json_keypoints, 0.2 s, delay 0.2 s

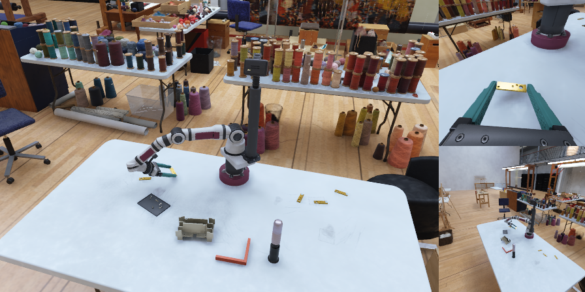R 312 -166 42, -85 -8 -51, -1 99 -14, 67. Camera 774 1251 1174, -40 -73 -55, -88 48 0
{"arm": {"points": [414.3, -156.0, 103.7, 312.3, -209.0, 48.0, 311.3, -122.4, 36.0]}}

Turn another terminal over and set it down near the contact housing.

{"arm": {"points": [433.3, -97.6, 125.0, 317.9, -128.1, 83.5, 348.4, -73.4, 34.5]}}
